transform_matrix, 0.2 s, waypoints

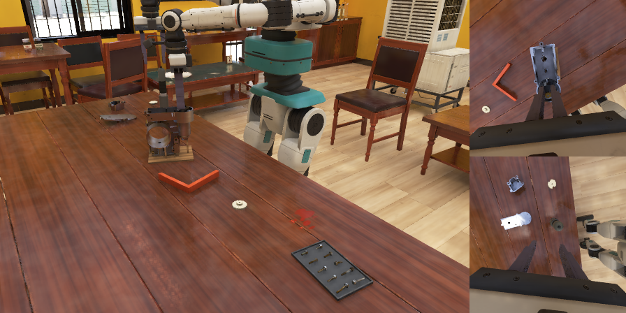R 481 -239 256, 0 0 -100, -94 34 0, 60. L 557 122 184, -1 1 -100, -41 -91 0, 16. Base. Camera 1066 1151 553, -52 -73 -44, -82 57 1
right matrix: -0.343 -0.939 0.002 0.481 -0.939 0.343 -0.003 -0.239 0.002 -0.002 -1.000 0.256; gripper: 0.060
left matrix: 0.911 -0.413 -0.013 0.557 -0.413 -0.911 0.007 0.122 -0.015 -0.001 -1.000 0.184; gripper: 0.016
base: 0.000 0.000 0.000

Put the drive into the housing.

right matrix: -0.343 -0.939 0.002 0.481 -0.939 0.343 -0.003 -0.239 0.002 -0.003 -1.000 0.257
left matrix: 0.911 -0.413 -0.015 0.556 -0.413 -0.911 0.009 0.121 -0.017 -0.002 -1.000 0.179; gripper: 0.008
